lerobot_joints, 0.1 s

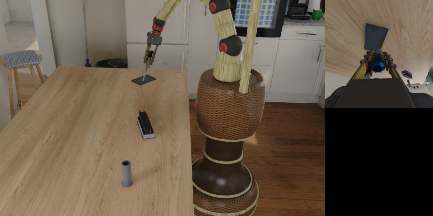R joints 47 28 27 84 33 57 48, 515 -336 134, 22 43 -87, -88 47 0, 29. Torso joints 199. Base. Camera 330 1735 944, 4 -87 -49, -100 -5 1
{"j1.pos": 47.3, "j2.pos": 28.0, "j3.pos": 26.9, "j4.pos": 83.7, "j5.pos": 33.3, "j6.pos": 56.6, "j7.pos": 48.1, "grip.pos": 22, "t1.pos": 198.9, "forward.pos": 0.0, "left.pos": 0.0, "turn_left.pos": 0.0}

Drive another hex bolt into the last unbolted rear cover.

{"j1.pos": 53.3, "j2.pos": 35.7, "j3.pos": 26.7, "j4.pos": 77.8, "j5.pos": 40.4, "j6.pos": 65.9, "j7.pos": 39.0, "grip.pos": 11, "t1.pos": 198.9, "forward.pos": 0.0, "left.pos": 0.0, "turn_left.pos": 0.0}
